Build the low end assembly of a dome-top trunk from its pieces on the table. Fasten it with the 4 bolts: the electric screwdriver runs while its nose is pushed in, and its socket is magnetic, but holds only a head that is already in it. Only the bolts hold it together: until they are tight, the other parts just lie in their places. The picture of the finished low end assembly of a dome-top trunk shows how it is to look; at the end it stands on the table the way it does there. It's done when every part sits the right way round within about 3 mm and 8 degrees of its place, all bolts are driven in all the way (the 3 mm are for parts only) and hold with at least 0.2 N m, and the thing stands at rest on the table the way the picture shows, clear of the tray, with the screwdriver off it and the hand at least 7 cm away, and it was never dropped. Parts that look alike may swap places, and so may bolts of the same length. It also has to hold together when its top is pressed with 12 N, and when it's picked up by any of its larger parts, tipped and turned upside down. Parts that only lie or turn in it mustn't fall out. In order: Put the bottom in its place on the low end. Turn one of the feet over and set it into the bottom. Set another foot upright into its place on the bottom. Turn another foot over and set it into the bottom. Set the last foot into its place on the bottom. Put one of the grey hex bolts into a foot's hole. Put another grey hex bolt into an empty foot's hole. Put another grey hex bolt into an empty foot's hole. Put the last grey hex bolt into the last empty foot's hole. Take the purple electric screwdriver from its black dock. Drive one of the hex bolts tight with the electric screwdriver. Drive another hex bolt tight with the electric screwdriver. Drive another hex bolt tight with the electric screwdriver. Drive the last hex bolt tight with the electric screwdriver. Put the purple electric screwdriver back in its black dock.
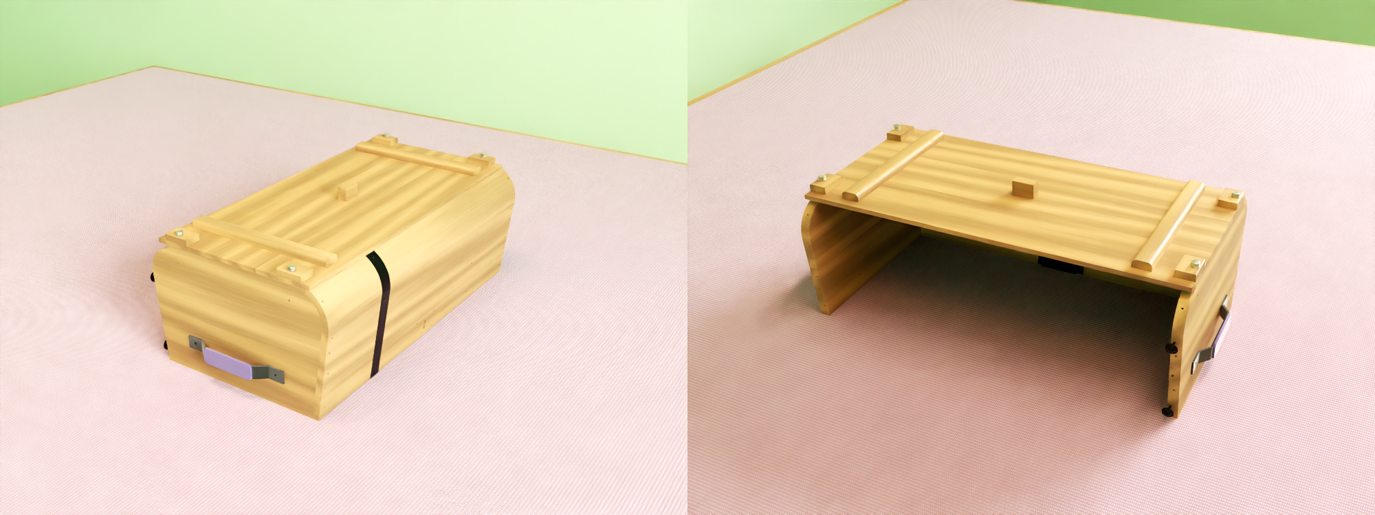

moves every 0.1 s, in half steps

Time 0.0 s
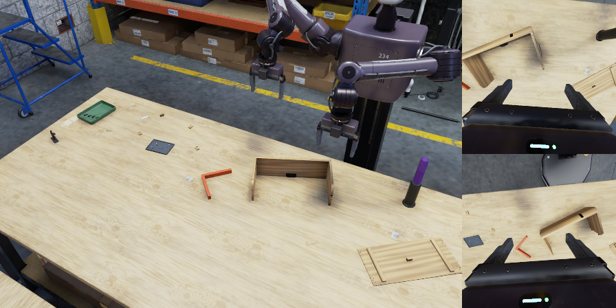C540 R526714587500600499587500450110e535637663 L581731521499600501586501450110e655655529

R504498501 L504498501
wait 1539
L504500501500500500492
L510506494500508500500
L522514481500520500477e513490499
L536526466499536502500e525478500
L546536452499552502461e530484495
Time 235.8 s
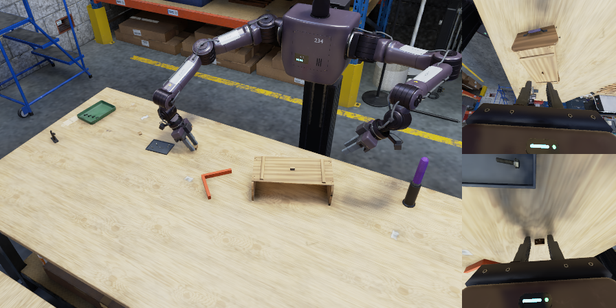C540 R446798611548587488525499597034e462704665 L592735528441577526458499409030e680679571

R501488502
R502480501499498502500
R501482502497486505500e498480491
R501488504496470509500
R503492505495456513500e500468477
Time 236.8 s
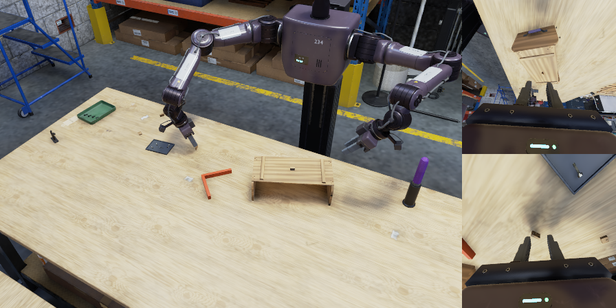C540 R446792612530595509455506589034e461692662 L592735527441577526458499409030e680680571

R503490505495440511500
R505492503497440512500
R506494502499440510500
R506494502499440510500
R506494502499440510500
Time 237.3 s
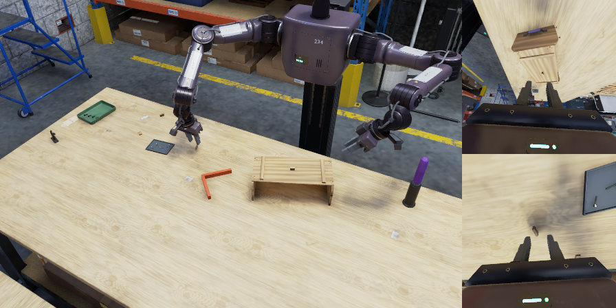C540 R447790612514597519416501553034e462686660 L592735527441577526458499409030e680679571

R506494502502440509500
R506496502504440507500
R506498500504440507500
R506498500504440507500
R506498502506442508500
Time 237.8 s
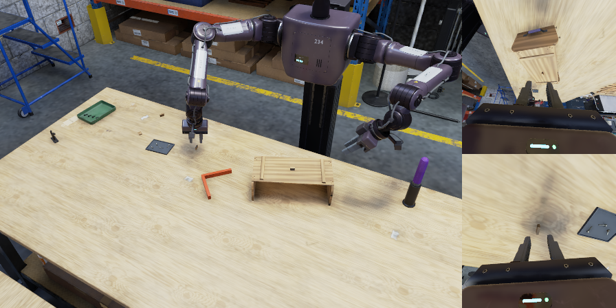C540 R448790612491597524401493492034e463682657 L592735527441577526458499409030e680679571

R506496500509440506500
R506496500509440506500
R506500500509442506500
R507502498511442507500e504504485
R504504499513440507500
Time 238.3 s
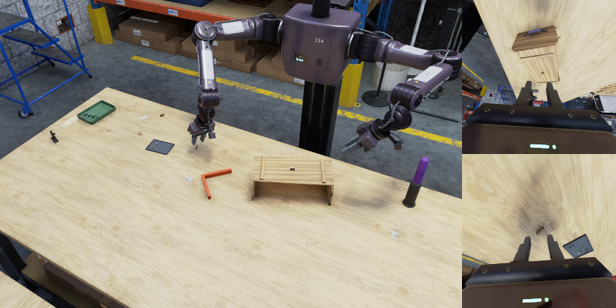C540 R449789611471593522422490438034e465679654 L592735527441577526458499409030e680678571

R504506501514442508500e502514492
R502508501516442508500
R499506498517444506500
R499506498515450506500e505504489
R499506502511460505500
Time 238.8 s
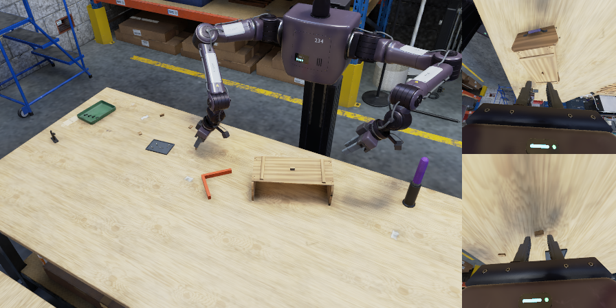C540 R449792610454588516464498407034e465681651 L592735527441577526458499409030e680679571

R499510504507476504500e501514496
R499512504503490503500
R501510504502496501500
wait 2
R499498502
hold
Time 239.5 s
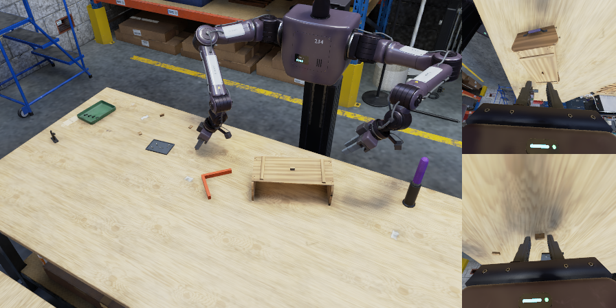C540 R449794610452586514472501404034e465683651 L592735527441577526458499409030e680679571

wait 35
R499500502
R499508502498496499500e497514503
R499514502498494501500e496522507
R499516502 Le493492494
R500512500500498500500e498520499
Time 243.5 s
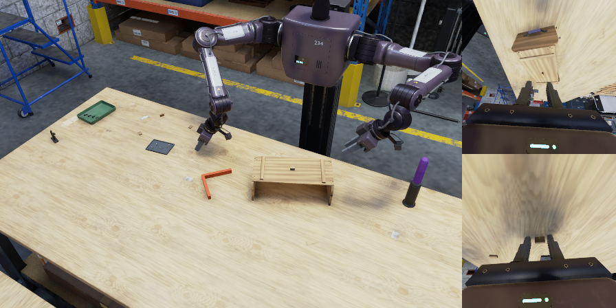C540 R449797610451586512475500403034e465685652 L592735527441577526458499409030e680680571

hold
hold
R500498500
R501500502500500500466
hold
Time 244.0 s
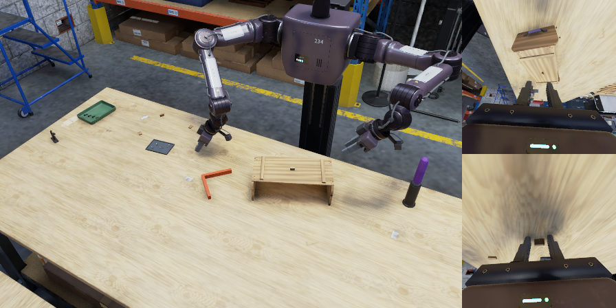C540 R449798610451586512475500403034e465687653 L592735527441577526458499409030e680679571

hold
hold
hold
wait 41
R499492502
R499480502
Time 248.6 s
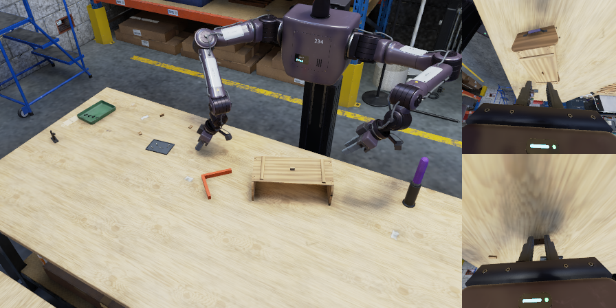C540 R449797610451586513475500403021e464687653 L592735527441577526458499409030e680679571

R510470501499500496500
R533464498497500487500
R561464495497500481500
R583468493494498474500
R596474490495498470500
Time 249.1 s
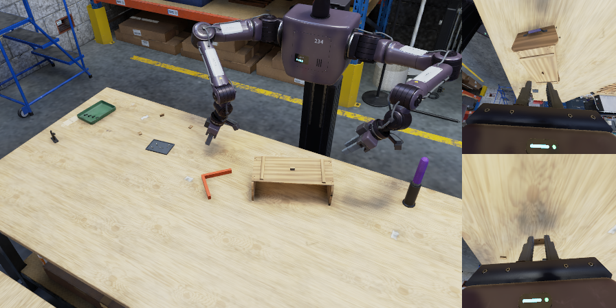C540 R464788608466594509476501403021e463682658 L592735527441577526458499409030e680679571

R599478485495498470500
R602482483494498469500
R607484487494498467500
R611484488494498467500e502500492
R613484486494498467500
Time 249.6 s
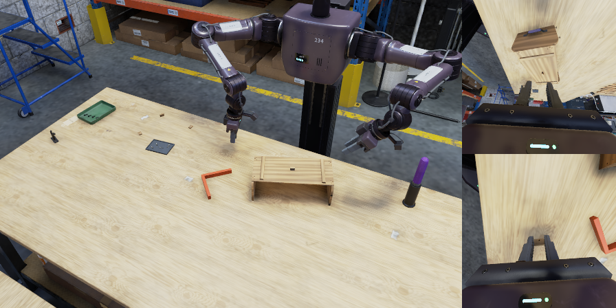C540 R494783603495600503479502402021e463682658 L592735527441577526458499409030e680678571

R612484482494498467500
R606484480494498469500
R606480476494498469500
R607480472494500467500
R606478466494498467500
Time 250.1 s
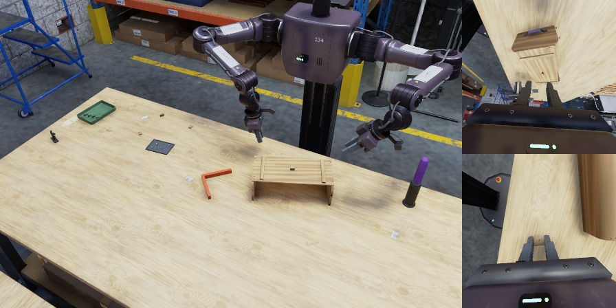C540 R521778597521598499481503402021e464685654 L592735527441577526458499409030e680678571

R601476460494498469500e515512465
R597474453494498469500 Le493504494
R592474448494498469500
R586474446494498469500
R581472443494498467500e522518464
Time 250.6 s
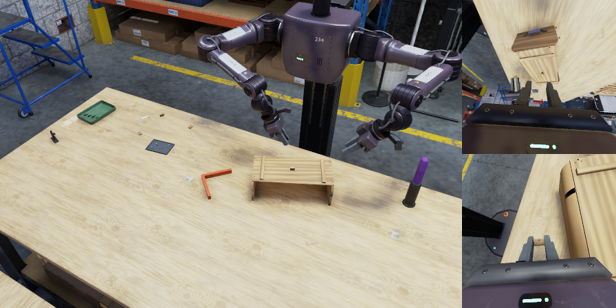C540 R550771581551586494484503401021e469691644 L592735527441577526458499409030e680679570

R579474442494500467500 Le493498496
R578474440494500469500e530530462
R581474436492498469500
R584480439494498469500
R584478439494500469500
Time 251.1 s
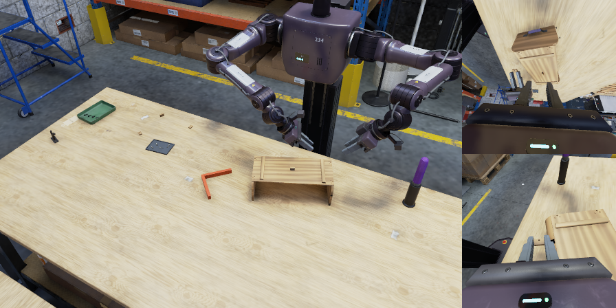C540 R573764564574567491487502401021e478698633 L592735527441577526458499409030e680678571

R584482441494500469500
R577488444493498471500
R566496451494498476500
R546508465496500484500
R521518485498502491500
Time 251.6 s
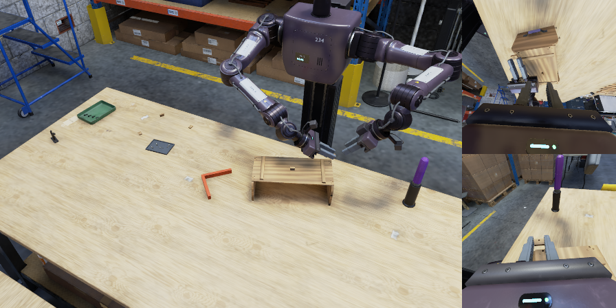C540 R591763551586549490488501401021e492707623 L592735527441577526458499409030e680678571

R505518497
hold
R499500504498500499500
hold
hold
hold
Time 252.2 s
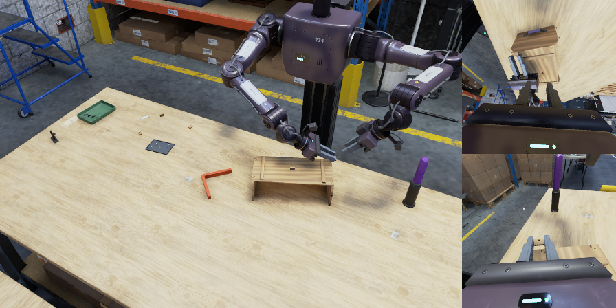C540 R591765550587547489488500401021e493709623 L592735527441577526458499409030e680678571

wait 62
R497500503
R489502501499500504500
R484506500498502508500
R484508500498502506500
R487510501
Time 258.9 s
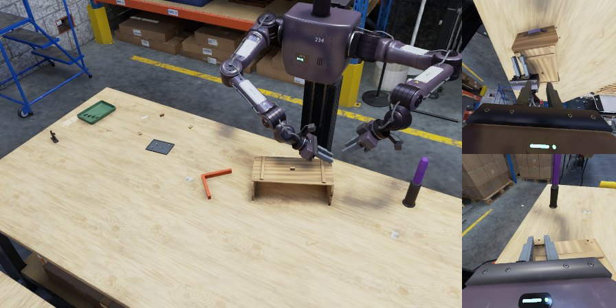C540 R588767550585551488487499401021e492708624 L592735527441577526458499409030e680678571

R492506500
hold
hold
R501498504
hold
hold
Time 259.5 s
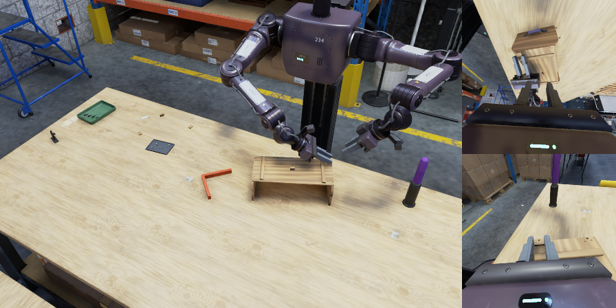C540 R588768549585551488487499401021e492709624 L592735527441577526458499409030e680678571

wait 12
R497500503
R497504503
R498506501
R499506502
R498508501
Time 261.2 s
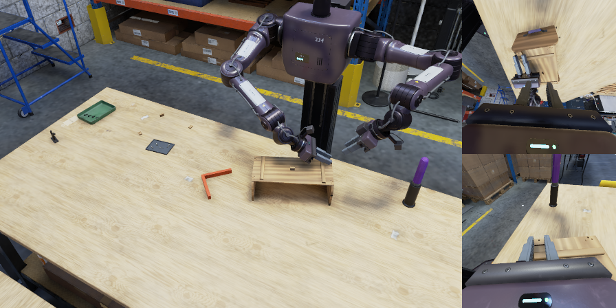C540 R588769549586550488487499401021e493709624 L592735528441577526458499409030e680678571

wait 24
R498504501
R498502499
R496500499499502502515
R496500499499502502508
hold
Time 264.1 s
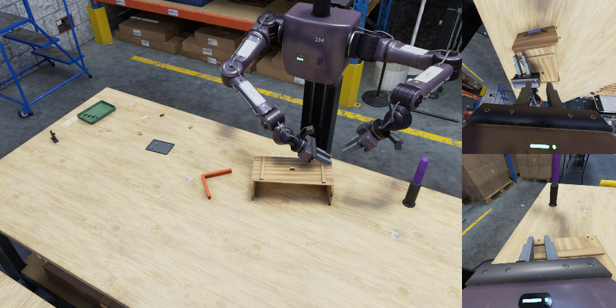C540 R588769549586550488487499401021e493709624 L592735527441577526458499409030e680678570

hold
R501498504
hold
R499498504
hold
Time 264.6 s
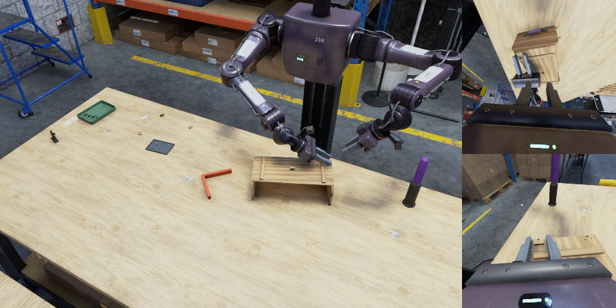C540 R587769549585551488486499401029e492709624 L592735527441577526458499409030e680678571

hold
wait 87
R499492504
R499480504
R492470506506504502500
R478464513519514505500
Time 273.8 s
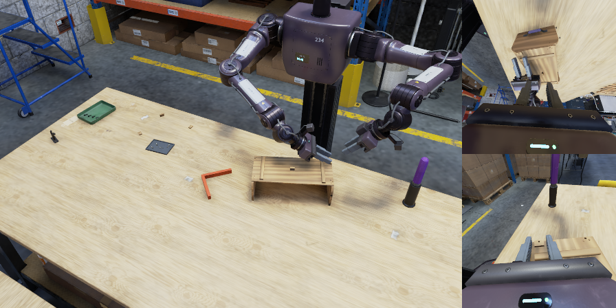C540 R587767549585551488486499401029e491707624 L592735527441577526458499409030e680678571

R459466522533524509500
R441468528541532509500
R429474533546536508500
R425478534547540508500
R423482534547542508500
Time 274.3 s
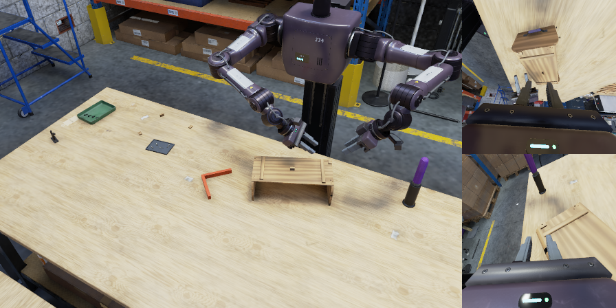C540 R572759556577562485459531414029e479703633 L592735527441577526458499409030e680678571

R423482534544544505500
R425482534543544503500
R425484534543546503500
R425484532541548502500
R428484531539548500500
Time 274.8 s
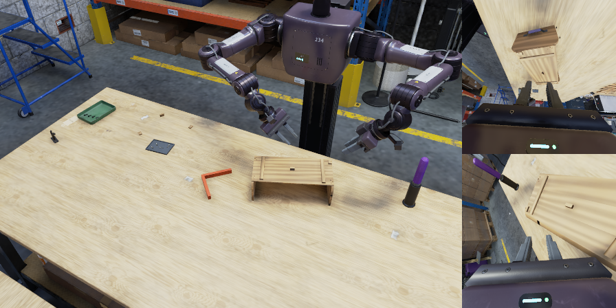C540 R551754564567572482428556459029e469700646 L592735527441577526458499409030e680678571

R428484531540548498500
R427482533538548497500
R425484532536550497500
R427486535534552495500
R426486537534552495500
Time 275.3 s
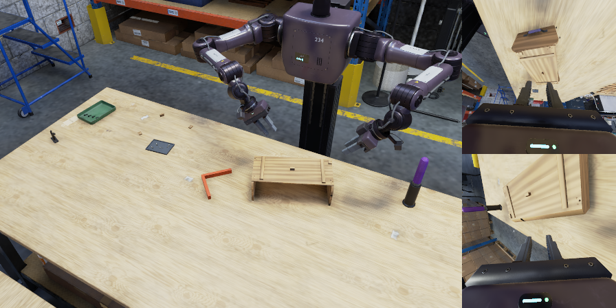C540 R529749574559578478426563524029e463698659 L592735527441577526458499409030e680678571

R429482535533552492500
R431482534532552490500
R429482533532552490500e488480545
R428480531532552490500e488470545
R428480531530552487500 Le493500496
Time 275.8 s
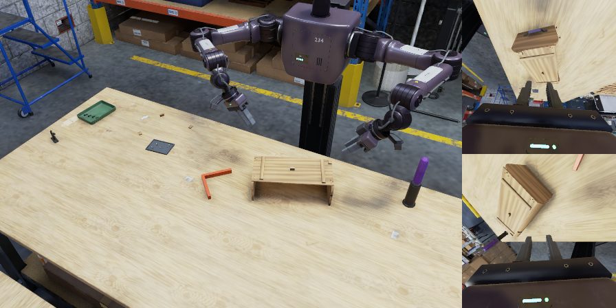C540 R509744582554580474457552574029e459693674 L592735527441577526458499409030e680680571

R432482532529554485500
R432482532529554485500e498484541
R429488533529552483500
R426484528528552480500e500486531
R426484528526552480500
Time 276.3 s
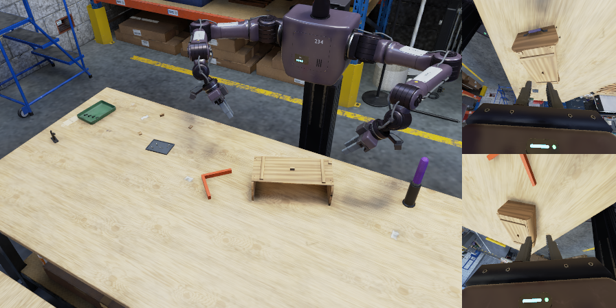C540 R489740590553579469509531595029e458689686 L592735527441577526458499409030e680679571

R428482529526550480500e502482525
R436484531526548478500
R445482527522542481500e502484515
R460486520517532484500 Le493494494
R473492516511522488500e501486504
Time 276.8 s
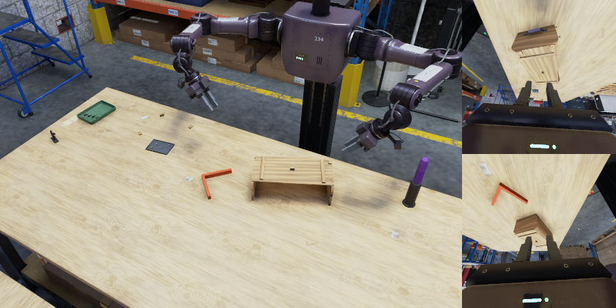C540 R473735597553577464549506587029e459685693 L592735527441577526458499409030e680678570

R485496511508512494500 Le495504497
Re501494496
R501498502 Le495504497
Re499496496
Le495490497
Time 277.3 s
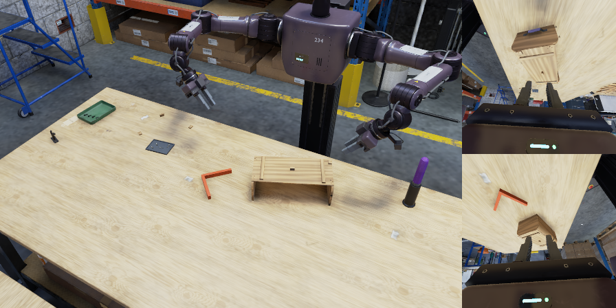C540 R470734598554576463556500583029e459683694 L592735527441577526458499409030e680679570

hold
hold
hold
hold
hold
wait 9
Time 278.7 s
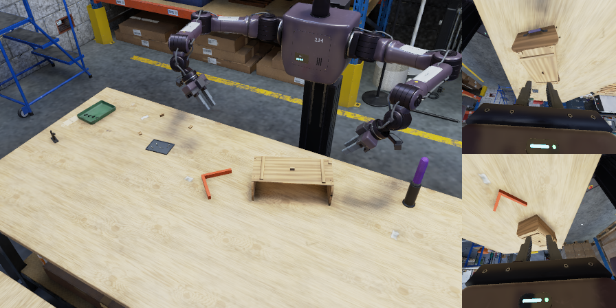C540 R470735598554576464556500583029e459683694 L592735528441577526458499409030e680679570

B500498499
B501491494
B501478487
B502464479
B502454473
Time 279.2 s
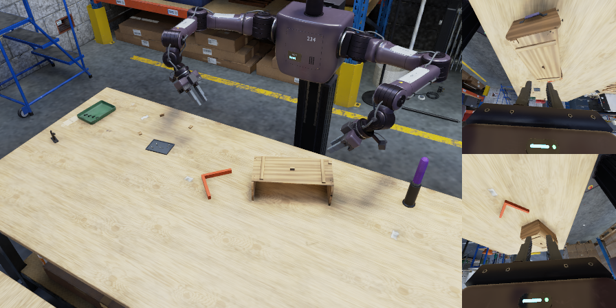C540 R461734606552577462559500581029e452683703 L580736531442576528455499411030e668679571

R490502508 B502447469
B502445468
B503446469
B502452472
B502461477
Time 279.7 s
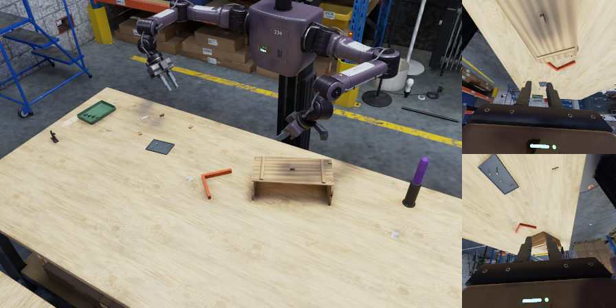C540 R427735637548576456568500573029e432683733 L536735548446577535445499417030e631679577

B501473484
B501486492
B501493496
B503487493
B507473485
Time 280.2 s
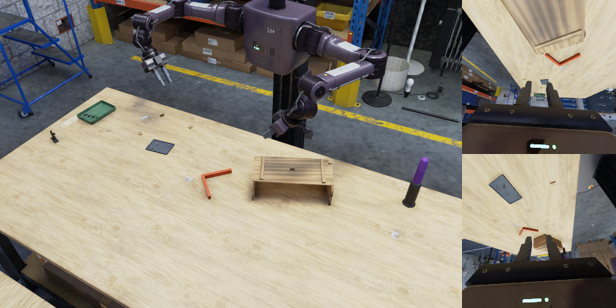C540 R418734648545577454571501570029e425683744 L523736554447576538441499419030e618679580

R489504510499502498500 B510459478
B511450473
R489504512 B512445471
B512446471
B511451474
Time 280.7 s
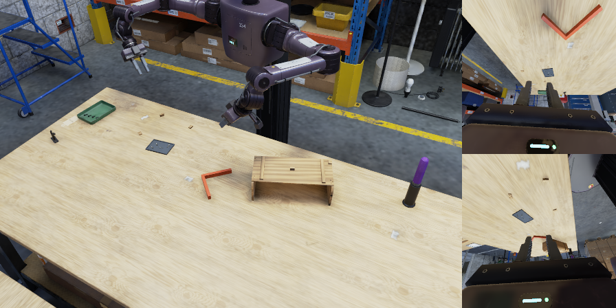C540 R385735678541575448579500562029e407683770 L480735574452577542433499426030e582679587

B509459478
B507470483
B504483490
hold
hold
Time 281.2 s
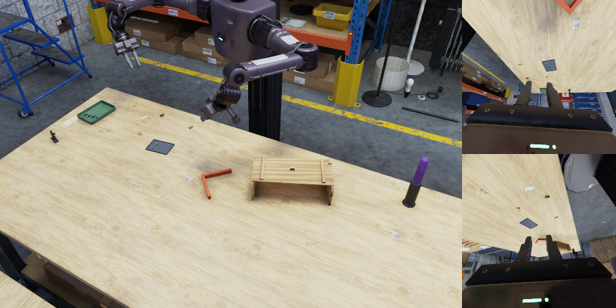C540 R375735690538575447581500558029e399683784 L465735582454577544430499429030e564679592

hold
hold
hold
hold
hold
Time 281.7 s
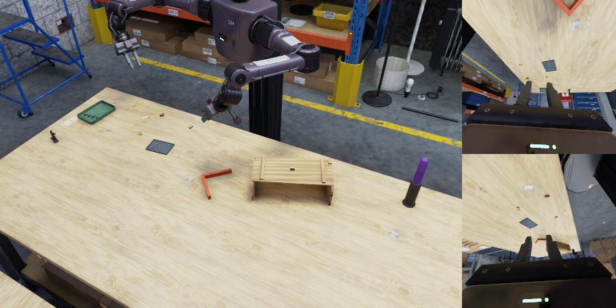C540 R376735690538576447581500558029e399683784 L466735582454577545430499429030e564679592

hold
hold
hold
hold
hold
hold
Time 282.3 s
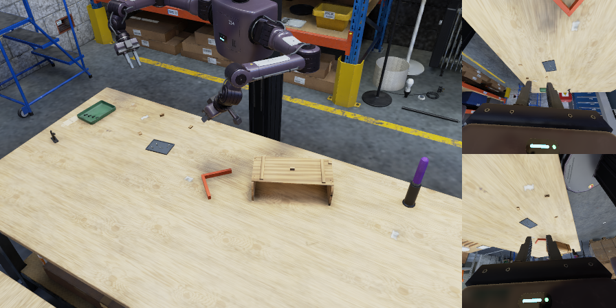C540 R376735690538576447581500558029e399683784 L466735582454577545430499429030e564679592

hold
hold
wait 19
L498502508
L488510522
L475520539498502499504
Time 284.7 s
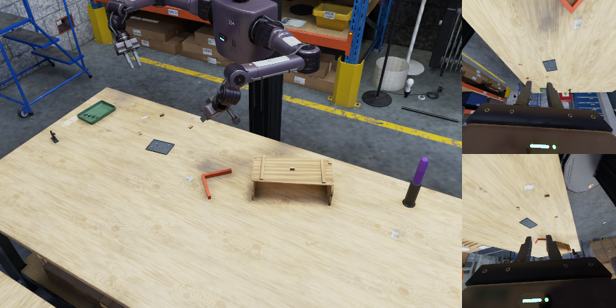C540 R376735690538576447581500558029e399683784 L464737585454577545430499429030e564679592

L460530558497504497500
L450538574497504497500
L444540578497504497500
L444542578497504497503
L445544577496504499500e443502487
